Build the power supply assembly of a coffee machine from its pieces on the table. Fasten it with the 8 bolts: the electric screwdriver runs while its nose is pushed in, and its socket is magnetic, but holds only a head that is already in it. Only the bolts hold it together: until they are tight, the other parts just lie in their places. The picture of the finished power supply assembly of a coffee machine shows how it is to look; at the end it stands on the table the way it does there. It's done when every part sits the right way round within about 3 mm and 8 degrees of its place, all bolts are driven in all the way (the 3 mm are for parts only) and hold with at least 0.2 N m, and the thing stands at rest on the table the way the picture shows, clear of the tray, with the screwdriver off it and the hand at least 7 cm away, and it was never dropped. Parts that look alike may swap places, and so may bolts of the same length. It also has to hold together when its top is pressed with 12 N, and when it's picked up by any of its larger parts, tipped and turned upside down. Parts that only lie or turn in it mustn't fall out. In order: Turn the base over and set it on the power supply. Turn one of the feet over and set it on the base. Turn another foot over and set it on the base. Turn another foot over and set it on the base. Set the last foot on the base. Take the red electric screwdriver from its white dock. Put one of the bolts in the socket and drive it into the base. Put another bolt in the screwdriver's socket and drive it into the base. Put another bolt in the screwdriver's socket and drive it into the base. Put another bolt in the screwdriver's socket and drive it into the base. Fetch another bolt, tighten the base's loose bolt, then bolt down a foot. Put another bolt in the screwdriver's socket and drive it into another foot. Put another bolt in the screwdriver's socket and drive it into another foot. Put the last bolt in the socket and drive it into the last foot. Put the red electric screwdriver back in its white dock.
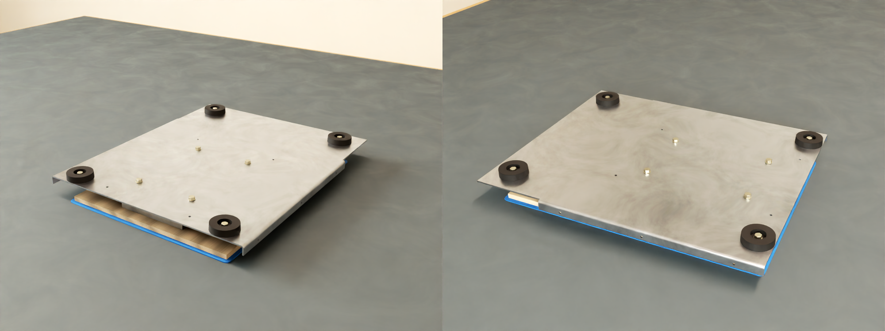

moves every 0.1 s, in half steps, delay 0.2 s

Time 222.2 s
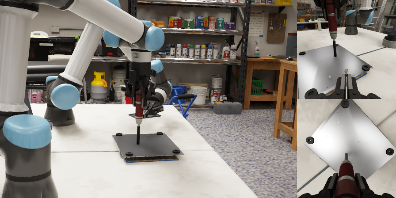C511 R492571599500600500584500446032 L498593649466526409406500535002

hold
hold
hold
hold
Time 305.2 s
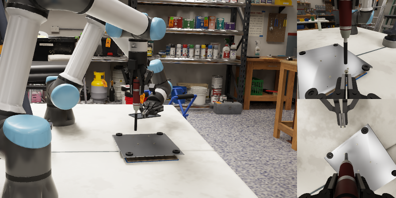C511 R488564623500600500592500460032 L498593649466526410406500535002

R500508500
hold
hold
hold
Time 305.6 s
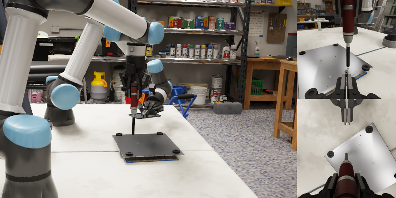C511 R487568623500600500593500463032 L498593649466526410406500535002

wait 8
R501502502
R501506502
R501506502
R500504500502500499500
R500504500
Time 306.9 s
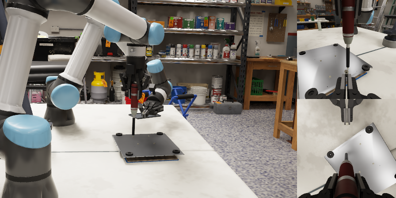C511 R487569623500600500593500463032 L498593649466526410406500535002

hold
R500502500
R501502502
R500502503
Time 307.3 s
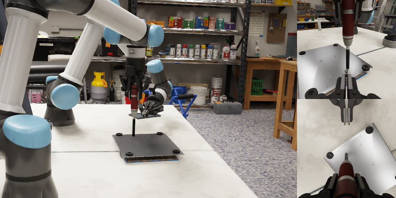C511 R487570623500600500593500463032 L498593649466526410406500535002

hold
R497502503
R497502500
R497502497
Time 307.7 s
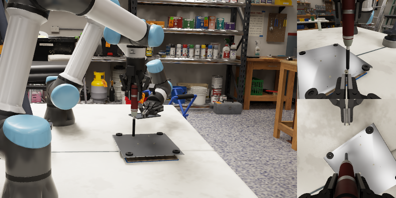C511 R487570624500600500593500463032 L498593649466526410406500535002

R500502494
R502502496
R503502497
R503502500
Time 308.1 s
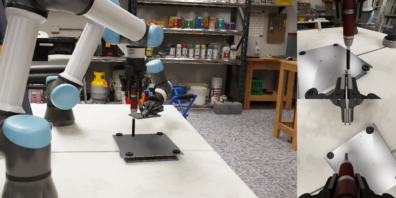C511 R487570623500600501593500463032 L498593649466526410406500535002

R503502503
R500504503
R498504501
hold
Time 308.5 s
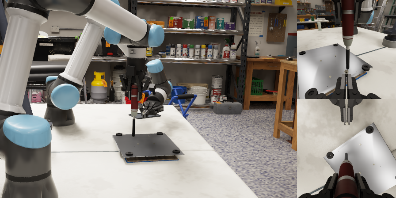C511 R487570623500600500593500463032 L498593649466526410406500535002

hold
hold
hold
hold
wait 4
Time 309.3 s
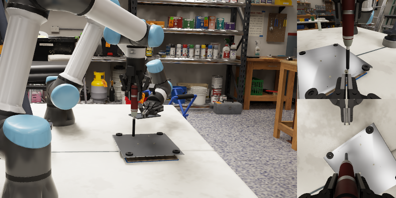C511 R487570623500600500593500463032 L498593649466526410406500535002

R500498500
R498496501
hold
R500498500
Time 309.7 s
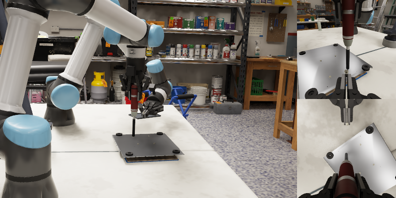C511 R487570623500600500593500463032 L498593649466526410406500535002

hold
R500500500
hold
R497502500
hold
R497502497
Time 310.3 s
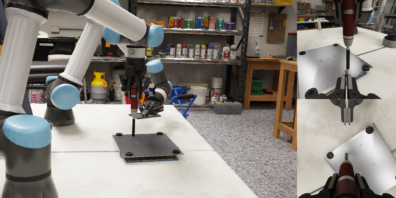C511 R487570623500600500593500463032 L498593649466526410406500535002

R502502496
R503502497
R506502500
R503500503
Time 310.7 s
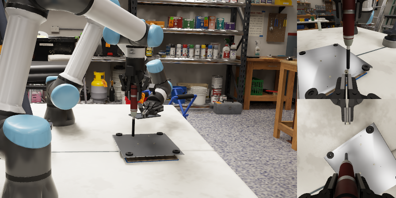C511 R487570623500600500593500463032 L498593649466526410406500535002

R501502504
R498502504
R497502503
hold
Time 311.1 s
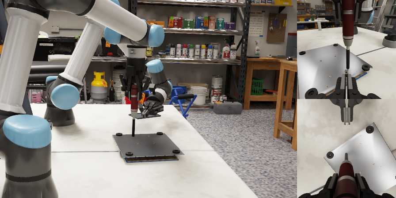C511 R487570623500600499593500463032 L498593649466526410406500535002

R500502500
R502504499
hold
hold
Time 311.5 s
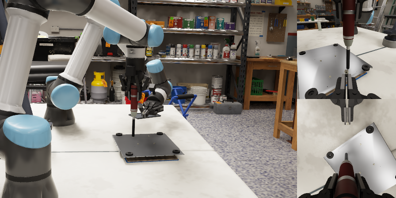C511 R487570623500600500593500463032 L498593649466526410406500535002

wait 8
R500506500
R500508500
R500510500
hold
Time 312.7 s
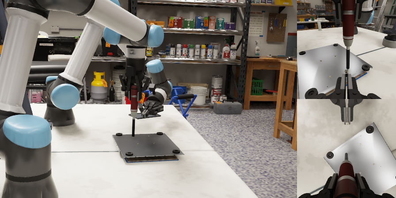C511 R487570623500600500593500463032 L498593649466526410406500535002

R500508500
R500508500
hold
R500508500
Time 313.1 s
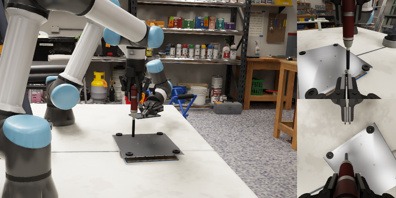C511 R487571623500600500593500464032 L498593649466526410406500535002

hold
R500508500
hold
hold
R500508500
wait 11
R500502500
R500492500
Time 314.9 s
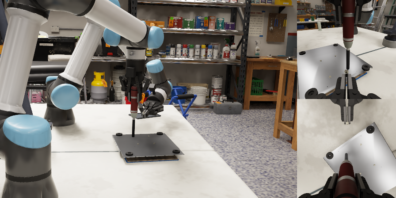C511 R487571623500600500593500463032 L498593649466526410406500535002

R500484500
R500476500
R504456507500502500500
R509444516500504500500
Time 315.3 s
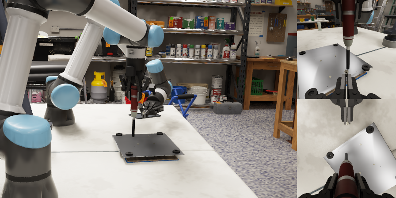C511 R487569623500600500593500463032 L498593649466526410406500535002

R516438531500510500500
R529438549500516500500
R535442559498520501500
R536440564501522502500
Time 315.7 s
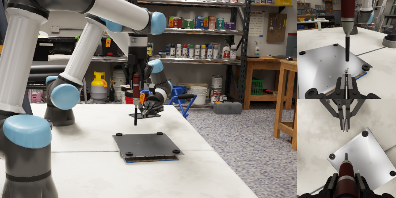C511 R489557628501600500591500458032 L498593649466526410406500535002

R532448559501518502500
R529456552500516500500
R520480536500512500500
R512504516502506499500
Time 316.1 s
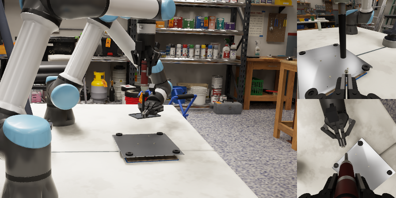C511 R497545641500600500584500445032 L498593649466526410406500535002

R505516506
hold
R500498500500500500500
hold
